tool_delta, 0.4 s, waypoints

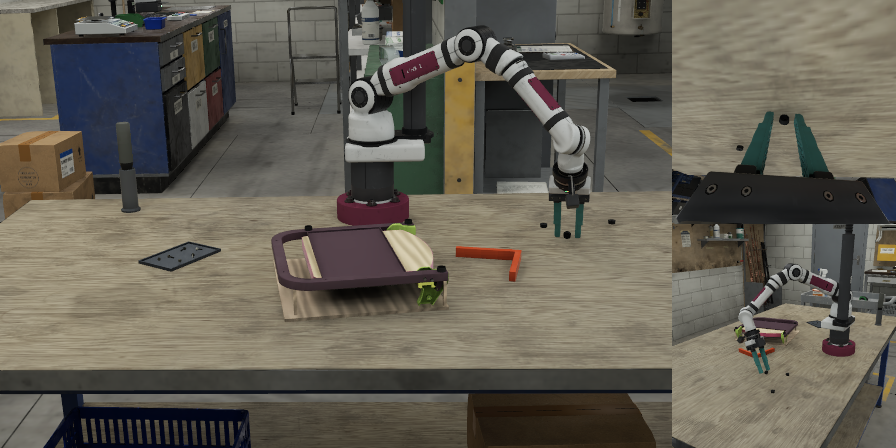R 477 615 1892, 11 91 41, -97 0 25, 30. Camera 635, -1 29 96, 100 3 0

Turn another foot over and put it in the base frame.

R503501507
